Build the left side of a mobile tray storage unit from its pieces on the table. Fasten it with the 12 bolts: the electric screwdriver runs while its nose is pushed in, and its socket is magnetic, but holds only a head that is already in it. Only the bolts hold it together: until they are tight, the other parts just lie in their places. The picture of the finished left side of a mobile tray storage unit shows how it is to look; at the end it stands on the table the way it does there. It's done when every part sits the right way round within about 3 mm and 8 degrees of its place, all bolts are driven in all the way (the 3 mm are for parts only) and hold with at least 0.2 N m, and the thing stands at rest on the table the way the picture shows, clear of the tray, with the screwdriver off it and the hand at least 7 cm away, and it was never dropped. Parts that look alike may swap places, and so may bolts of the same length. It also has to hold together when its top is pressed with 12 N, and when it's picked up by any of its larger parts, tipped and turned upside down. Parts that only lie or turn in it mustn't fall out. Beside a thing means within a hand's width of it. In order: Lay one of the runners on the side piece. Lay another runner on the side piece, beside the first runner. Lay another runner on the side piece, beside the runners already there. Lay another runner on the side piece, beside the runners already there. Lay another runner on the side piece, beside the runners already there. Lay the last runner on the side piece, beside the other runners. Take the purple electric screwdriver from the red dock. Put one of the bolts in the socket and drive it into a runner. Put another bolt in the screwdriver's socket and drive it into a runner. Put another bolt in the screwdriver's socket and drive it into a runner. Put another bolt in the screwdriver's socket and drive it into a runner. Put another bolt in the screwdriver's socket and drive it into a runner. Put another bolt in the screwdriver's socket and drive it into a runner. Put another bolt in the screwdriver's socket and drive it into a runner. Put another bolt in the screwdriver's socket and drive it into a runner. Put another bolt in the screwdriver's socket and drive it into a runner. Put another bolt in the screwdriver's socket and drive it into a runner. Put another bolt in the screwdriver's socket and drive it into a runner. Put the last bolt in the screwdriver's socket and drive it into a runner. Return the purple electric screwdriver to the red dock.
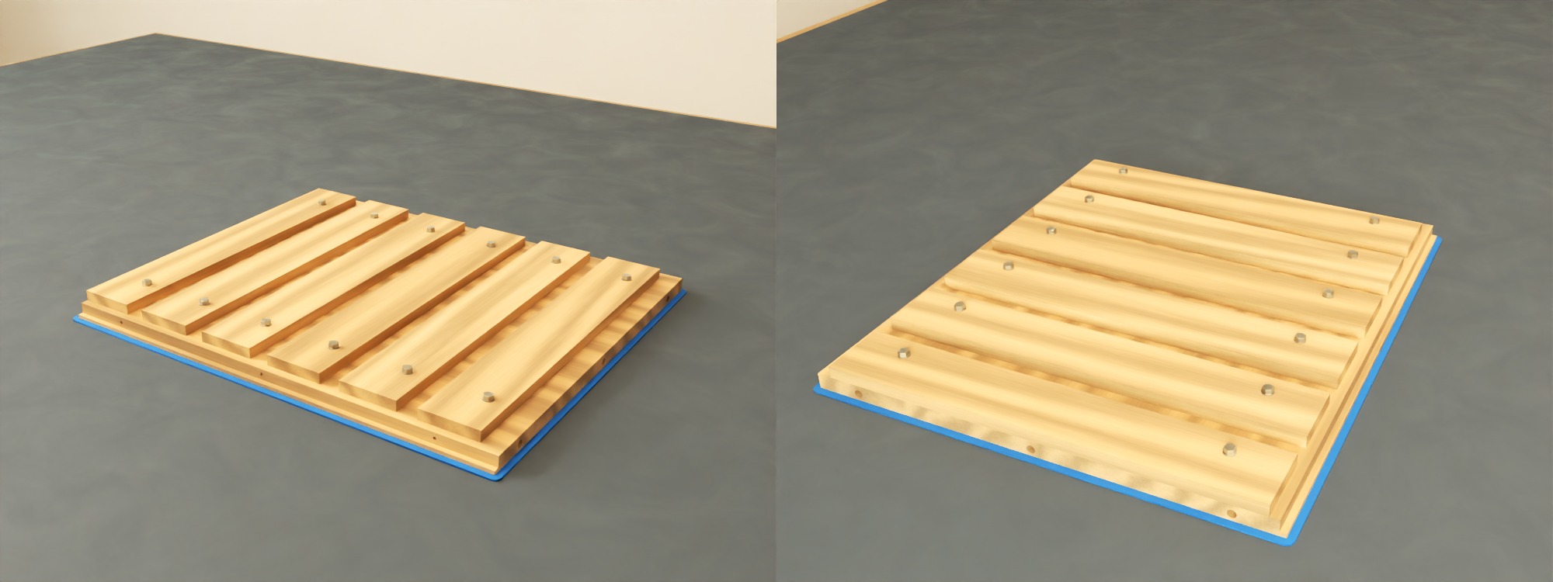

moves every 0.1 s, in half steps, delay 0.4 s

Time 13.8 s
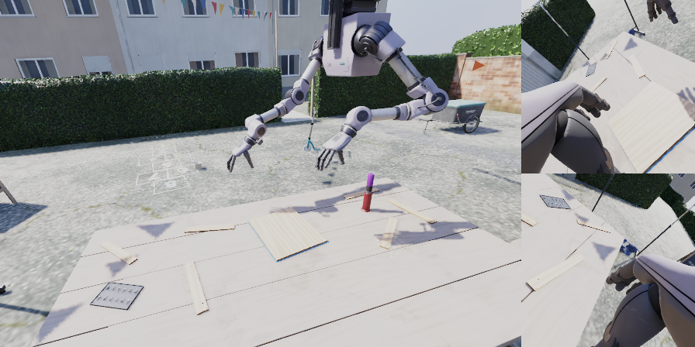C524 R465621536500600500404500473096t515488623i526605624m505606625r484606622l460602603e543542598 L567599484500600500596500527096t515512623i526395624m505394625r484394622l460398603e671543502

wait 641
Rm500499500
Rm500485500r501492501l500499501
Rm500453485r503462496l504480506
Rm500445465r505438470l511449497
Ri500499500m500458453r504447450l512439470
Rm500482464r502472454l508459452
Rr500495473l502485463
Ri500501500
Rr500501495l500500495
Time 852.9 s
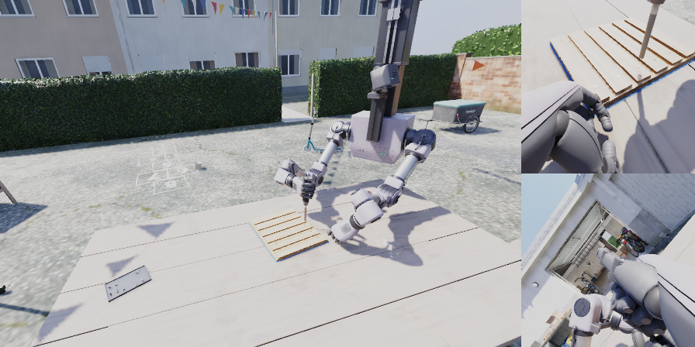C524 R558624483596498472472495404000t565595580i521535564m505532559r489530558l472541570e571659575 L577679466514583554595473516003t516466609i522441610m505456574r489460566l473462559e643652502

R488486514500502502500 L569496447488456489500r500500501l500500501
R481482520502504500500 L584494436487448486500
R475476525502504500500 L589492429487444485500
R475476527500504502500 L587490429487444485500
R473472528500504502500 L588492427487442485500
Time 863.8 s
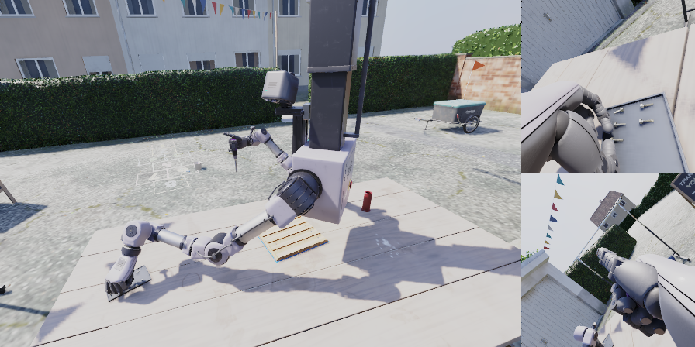C524 R450598567481498402402494519000t565595580i521535564m505532559r489530558l472541570e545647577 L362682404500600500544500590001t516465608i522442610m505456574r489460566l473462560e453650418

hold
L500504500
L500506502
L500506502
L500506500
L500506498
L500504500
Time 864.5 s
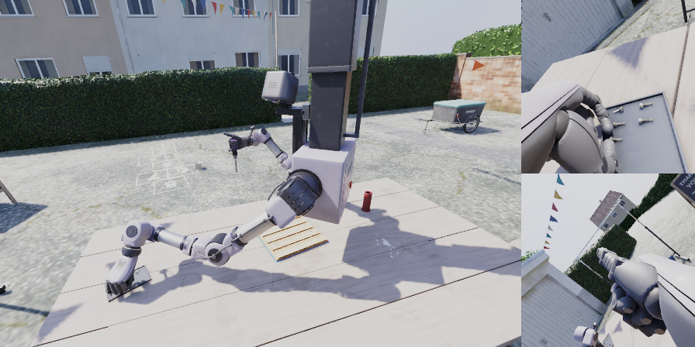C524 R450598567481498402402494519000t565595580i521535564m505532559r489530558l472541570e545647577 L362683404499600500544500590001t516465608i522442610m505456574r489460566l473462560e453651418

L500504500
L500504502
L500506502
L501502502500496500500
L500500500500500500500
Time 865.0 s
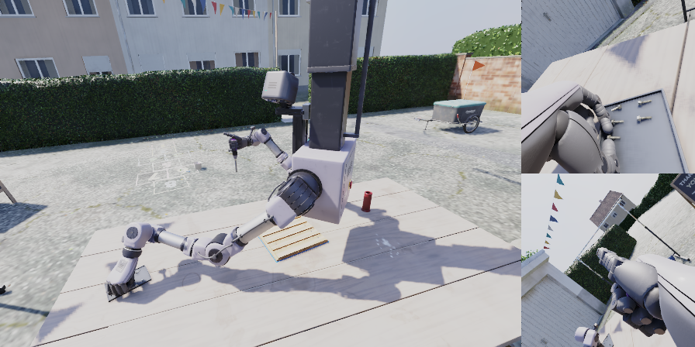C524 R450598567481498402402494519000t565595580i521535564m505532559r489530558l472541570e545647577 L362685404500600500544500590001t516465608i522442610m505456574r489460566l473462560e453651418

L500500500500498500500i500499500
hold
hold
hold
hold
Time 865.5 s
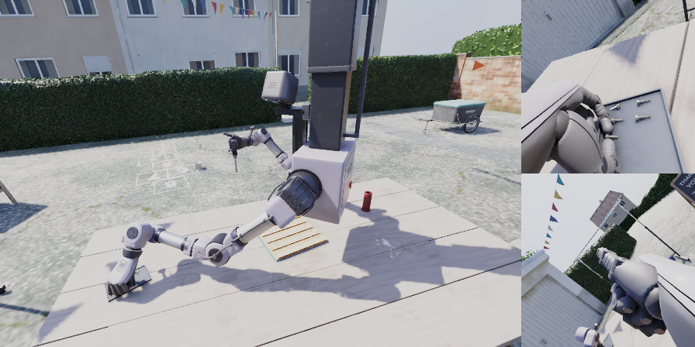C524 R450598567481498402402494519000t565595580i521535564m505532559r489530558l472541570e545647577 L362685405499600500542500591001t516465608i522442609m505456574r489460566l473462560e453651418

L500502500500498500500
L501502504500488498500t500501500
L504502507500480498500
L505502512500476500500
L505502512500478500500
L504502509500482500500t500501501
L502500507500488500500i500500501
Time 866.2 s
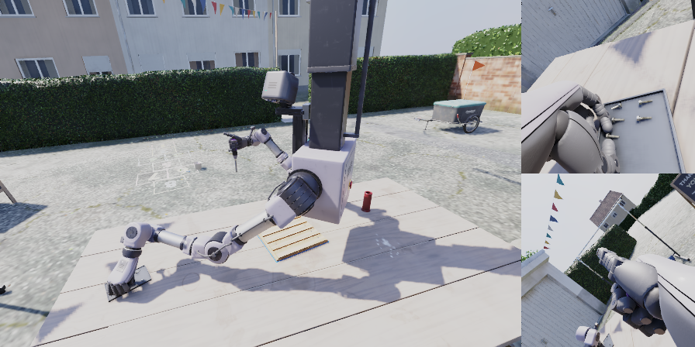C524 R450598567481498402402494519000t565595580i521535564m505532559r489530558l472541570e545647577 L362685405500600500535500594001t516465608i522442609m505456574r489460566l473462560e452649420

L500494502500490500500
L498486500500490500500
L496476499500490500500
L496468501500492500500t500499500
L512468511500492500500
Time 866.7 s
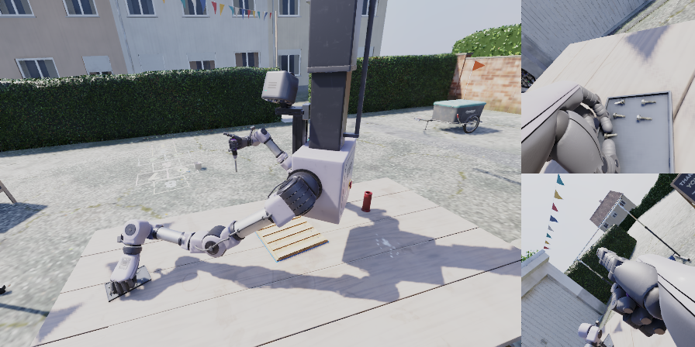C524 R450598567481498402402494519000t565595580i521535564m505532559r489530558l472541570e545647577 L363685407500600500521500598002t516466609i522442610m505456574r489460566l473462560e450646423

L528470519500490500500
L527484517
L515494508
hold
hold
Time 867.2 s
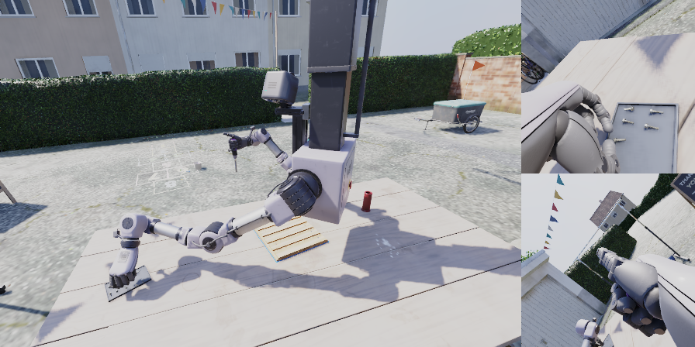C524 R450598567481498402402494519000t565595580i521535564m505532559r489530558l472541570e545647577 L365677409499600500513500599001t516465609i522442610m505456574r489460566l473462560e449644424

hold
hold
hold
hold
hold
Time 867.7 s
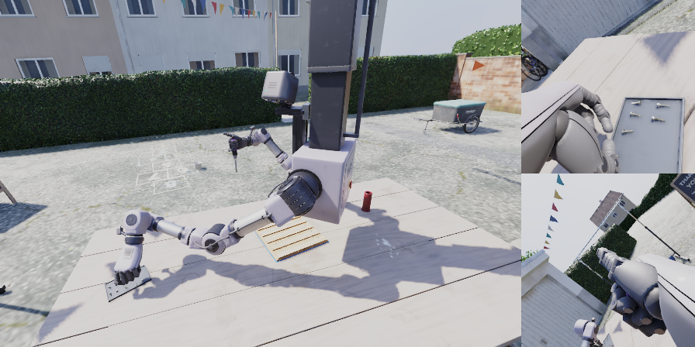C524 R450598567481498402402494519000t565595580i521535564m505532559r489530558l472541570e545647577 L367677409500600500512500599001t516465609i522442610m505456574r489460566l473462560e450645425

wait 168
L498500500500500498500t500501500
L499498496503506495500
L499498487506512491500
L499498477510522484500
L499498469514530477500
L499496463519540472500
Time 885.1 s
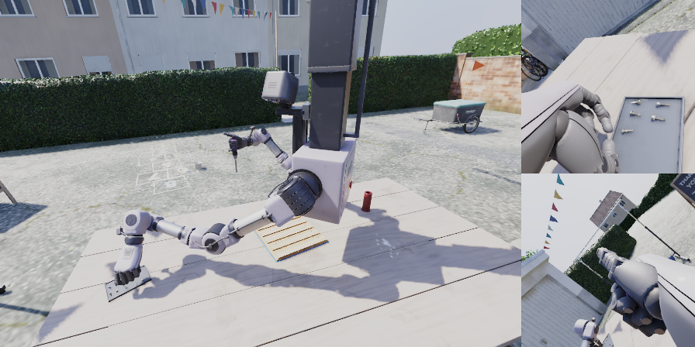C524 R450598567481498402402494519000t565595580i521535564m505532559r489530558l472541570e545647577 L367676409502600502515498599002t516466609i522442610m505456574r489460566l473462560e449645424

L500496457524548471500
L501498453526552471500
L501500453527554474500
L501498455526554478500
L503496455527556482500
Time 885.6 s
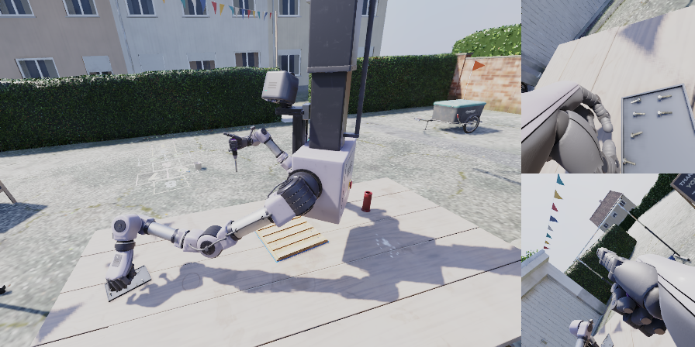C524 R450598567481498402402494519000t565595580i521535564m505532559r489530558l472541570e545647577 L368676400527595512544477587002t516466609i522442610m505456574r489460566l473462560e446641415

L505498456528556488500
L505498454529558493500
L505498454526558496500
L505498454525558498500
L507498456526558504500
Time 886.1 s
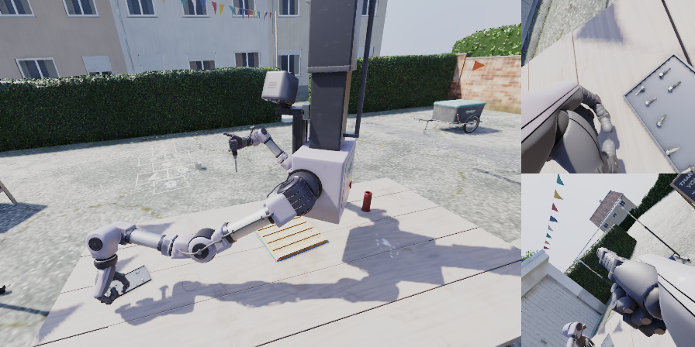C524 R450598567481498402402494519000t565595580i521535564m505532559r489530558l472541570e545647577 L369675390549586514570452553002t516466609i522442610m505456574r489460566l473462560e443635403

L507498454527560509500
L509498453524558512500
L509496453523558516500
L509496455521558522500
L509496455521556526500
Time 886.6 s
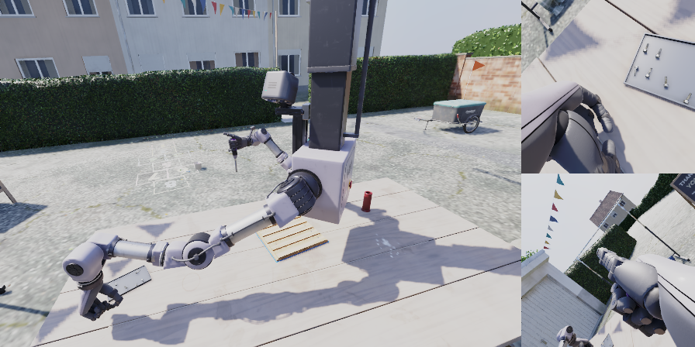C524 R450598567481498402402494519000t565595580i521535564m505532559r489530558l472541570e545647577 L371675378554584505584446499002t516466609i522442610m505456574r489460566l473462560e443630391

L511496453520554529500
L511496453517552533500
L512496451514552536500
L513498454514548536500
L514498460510542533500
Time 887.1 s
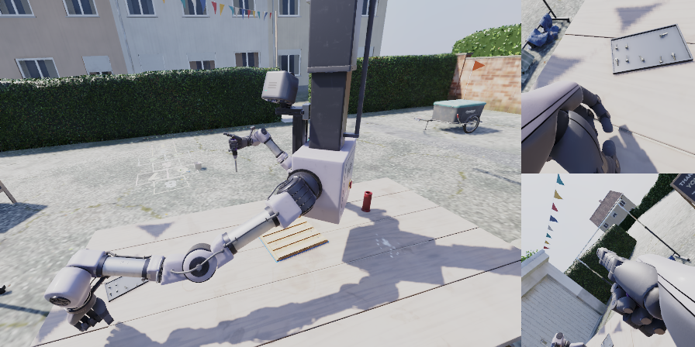C524 R450598567481498402402494519000t565595580i521535564m505532559r489530558l472541570e545647577 L373674365537593497578467447002t516466609i522442610m505456574r489460566l473462560e448628376

L510496466509534531500
L508498477506524524500
L504500484504514515500
L501500494
L500500498500502502500
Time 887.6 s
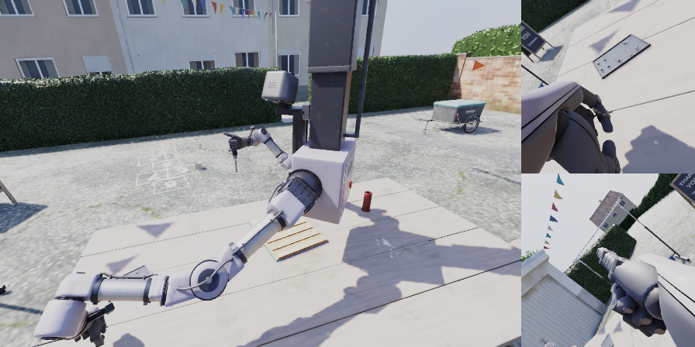C524 R451598567481498402402494519000t565595580i521535564m505532559r489530558l472541570e545647577 L374674354507600498556495417002t516466609i522442610m505456574r489460566l473462560e458626360

L500500500
hold
hold
hold
B497502493
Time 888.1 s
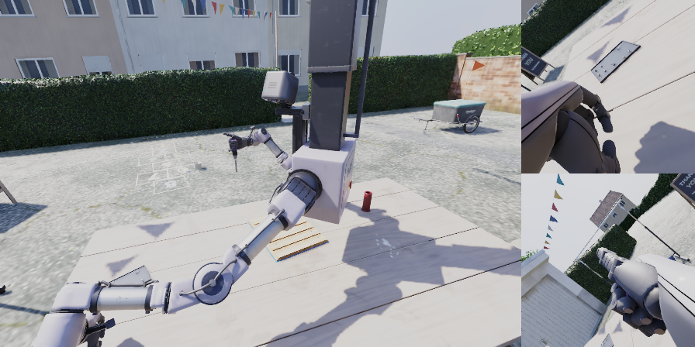C524 R450598567481498402402494519000t565595580i521535564m505532559r489530558l472541570e545647577 L375673352499600499550500414002t516466609i522442610m505456574r489460566l473462560e460625357

B492507479
B485513462
B479518446
B476522436
B474524431
B473525428
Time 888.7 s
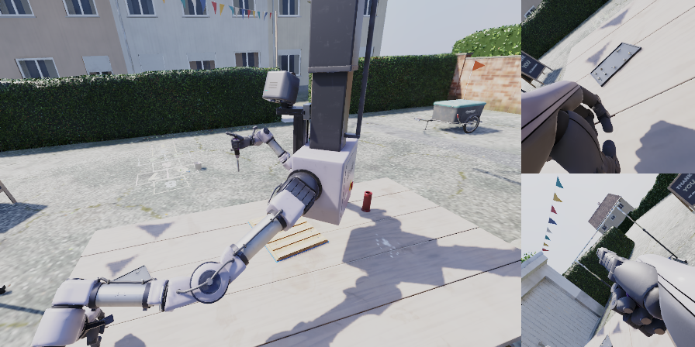C524 R458598569476498403403494524000t565595580i521535564m505532559r489530558l472541570e553647573 L370673359499600499545500411002t516466609i522442610m505456574r489460566l473462560e456625359

B474523432
B476521436
B480517449
B486512463
B493507480
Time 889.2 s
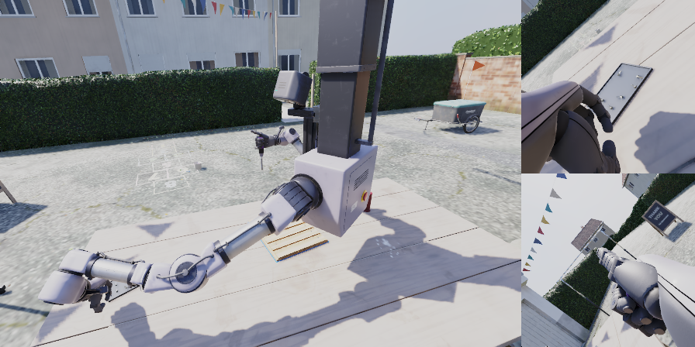C524 R494598572453498412412494547000t565595580i521535564m505532559r489530558l472541570e587647553 L357673389499600499522500403002t516466609i522442610m505456574r489460566l473462560e440625369

hold
hold
hold
hold
hold
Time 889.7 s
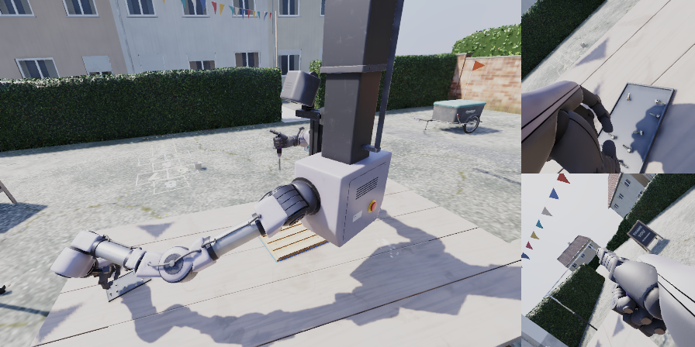C524 R510598570443498418418494557000t565595580i521535564m505532559r489530558l472541570e600647541 L354673405499600499511500401002t516466609i522442610m505456574r489460566l473462560e434625375

hold
hold
hold
hold
hold
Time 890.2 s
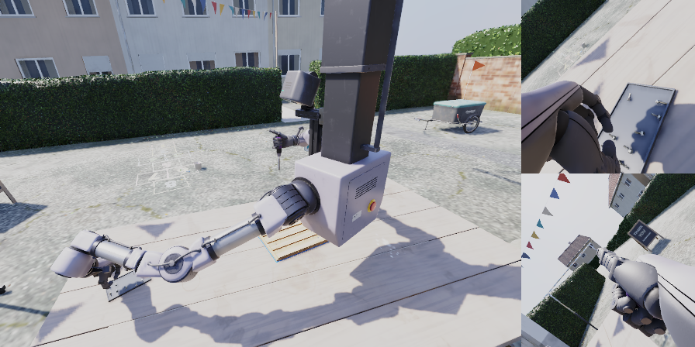C524 R510598570443498418418494557000t565595580i521535564m505532559r489530558l472541570e600647541 L354673405499600500511500401002t516466609i522442610m505456574r489460566l473462560e434625375

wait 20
L502502500
L511512505
L524524512
L532534514
L530534513
L518530509
L505524503
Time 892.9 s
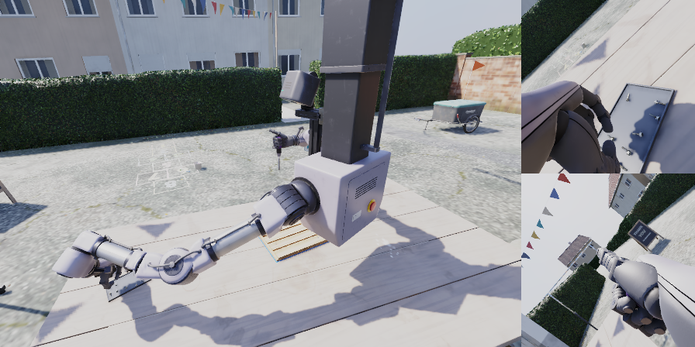C524 R510598570443498418418494557000t565595580i521535564m505532559r489530558l472541570e600647541 L357677406499600499511499401002t516466609i522442610m505456574r489460566l473462560e436627371

L500518502
L500516502
L500512500
L500510500
hold
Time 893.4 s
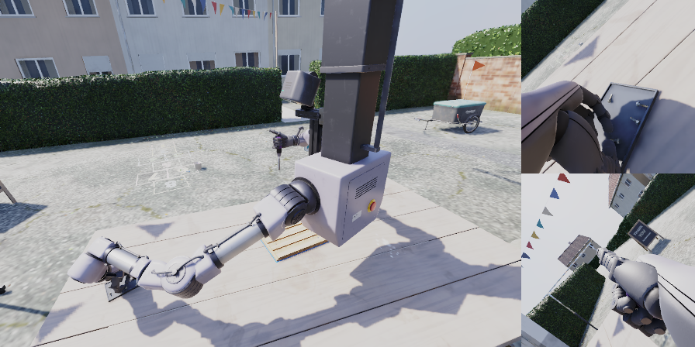C524 R510598570443498418418494557000t565595580i521535564m505532559r489530558l472541570e600647541 L360683407499600500511500401002t516466609i522442610m505456574r489460566l473462560e439629366

L500504500
Li500499500
hold
Li500499500
hold
Lt499500500
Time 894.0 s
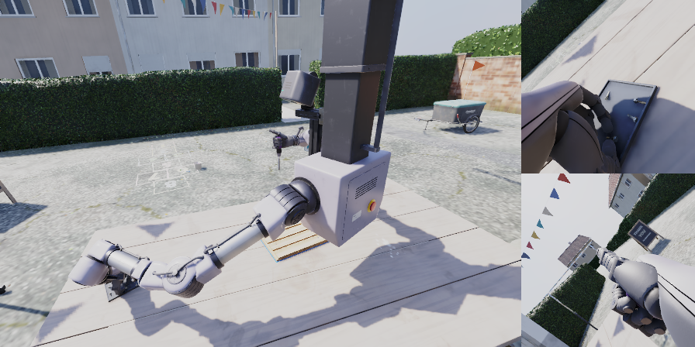C524 R510598570443498418418494557000t565595580i521535564m505532559r489530558l472541570e600647541 L360685407499600500511500401001t515465608i522442609m505456574r489460566l473462560e439630367

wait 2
L500504500
hold
L500506500t500499501i500502501
Lt501498500i500502500m500500499
L502504500t501496499i500504499m500500497r500500497l500500498
Lt501494497i500505497
Lm500500497r500500497l500500497
Lt500496499i500503499m500500497r500500497
L500504500m500500497r500500497l500500498
Li500503499m500500497r500500497l500500498
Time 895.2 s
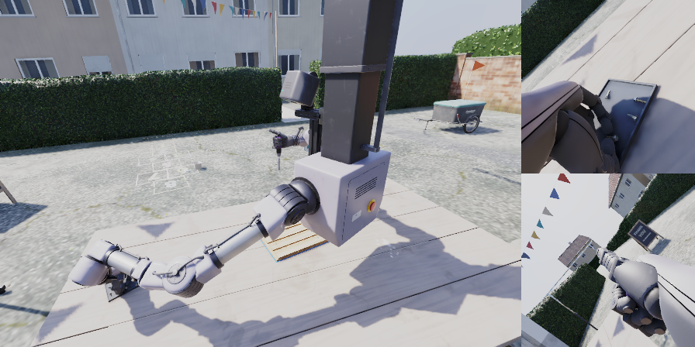C524 R510598570443498418418494557000t565595580i521535564m505532559r489530558l472541570e600647541 L360685408499600500511500401000t516462607i522445608m505456573r489460564l473462559e439630367

Lt501497500m500500497r500499497l500500498
Lm500500497l500500498
Lm500500497r500499497l500499498
Li500504499m500500497r500499498l500499498
Ll500499498
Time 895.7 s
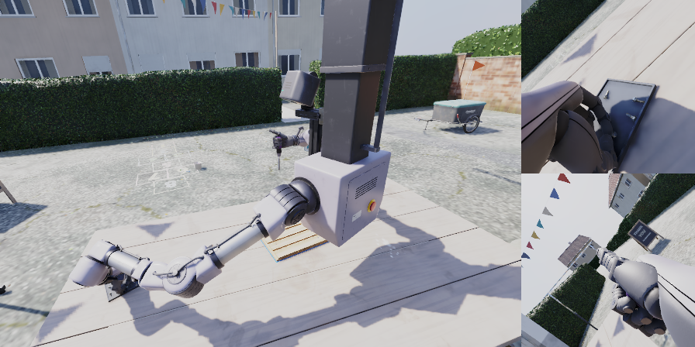C524 R510598570443498418418494557000t565595580i521535564m505532559r489530558l472541570e600647541 L360685407499600500511500401000t516459606i521447607m505456568r489460559l473462555e439630367

Lm500499498r500499499
L500504500t501498500i500502499r500499499l500499499
L500502500t500499500i500501500m500500501r500500501l500499500
L500498500m500500502r500500502l500500501
L500492500i500502500m500501503l500500502
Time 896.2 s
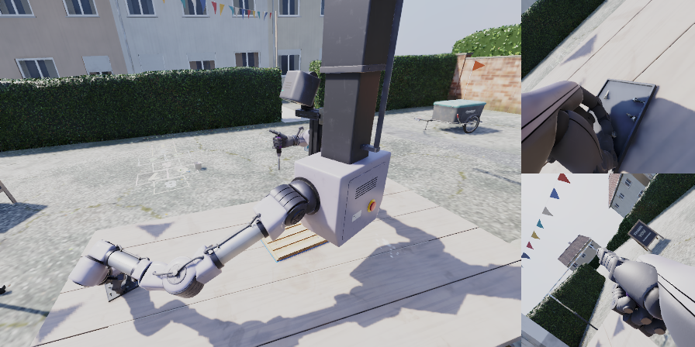C524 R510598570443498418418494557000t565595580i521535564m505532559r489530558l472541570e600647541 L360685408499600500511500401000t516459606i521447608m505456564r488458556l473461552e439630367

L500488500t501498500i500502499r500500502
L500486500i500502499m500500502l500500501
L500484500t501497499i500502499r500501501
L500478502i500503499
L500472502
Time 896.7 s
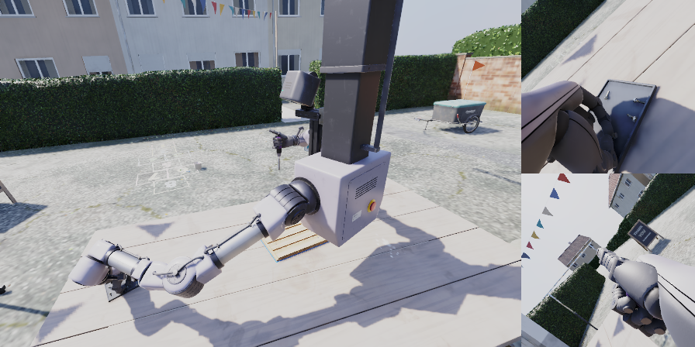C524 R510598570443498418418494557000t565595580i521535564m505532559r489530558l472541570e600647541 L360684408499600500511500401000t516459607i521448608m505456565r488458558l472461553e439629366

L500472500
L500476500
L500478500
L500482500
hold
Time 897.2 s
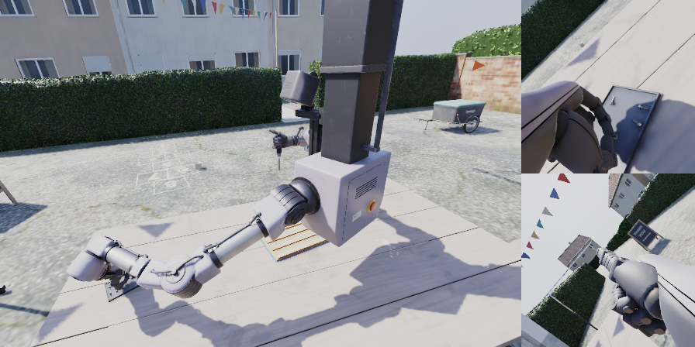C524 R510598570443498418418494557000t565595580i521535564m505532559r489530558l472541570e600647541 L360679408499600499511500401000t516459607i521448609m505456567r488459559l472461554e438626364

hold
hold
L500500502t501497499
hold
hold
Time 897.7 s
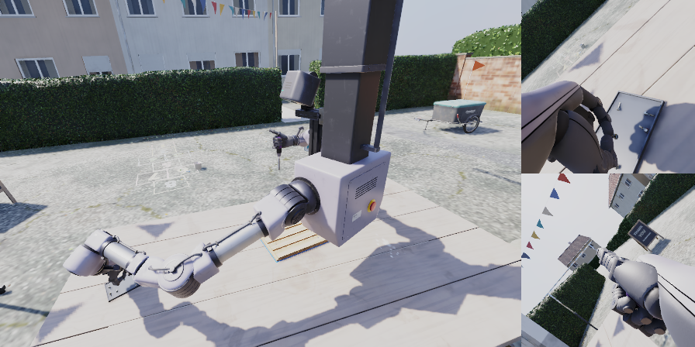C524 R510598570443498418418494557000t565595580i521535564m505532559r489530558l472541570e600647541 L360675407499600500511500401000t516459607i521448609m505456567r488459559l472461554e438624363

Li500503498
hold
hold
hold
hold
hold
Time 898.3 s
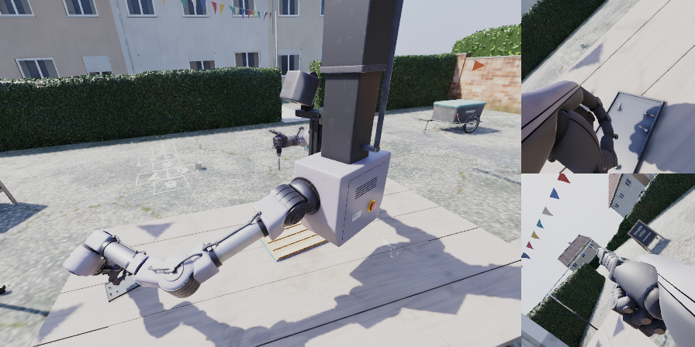C524 R510598570443498418418494557000t565595580i521535564m505532559r489530558l472541570e600647541 L360675408499600500511500401000t516459608i521448609m505456567r488459559l472461554e438624363

hold
hold
hold
hold
hold
hold
hold
hold
hold
hold
hold
hold
hold
Lt501497498
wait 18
B502498504
B506494516
B513488533
B520481549
B526476562
B529474569
B530473572
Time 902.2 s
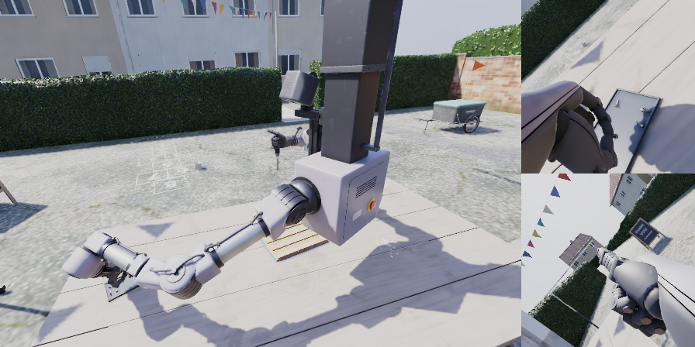C524 R502598571448498414415494552000t565595580i521535564m505532559r489530558l472541570e596647546 L362675400499600499517500401000t516459607i521448609m505456567r488459559l472461554e441624361

B528475568
B525478560
B520483547
B513488532
B506494516
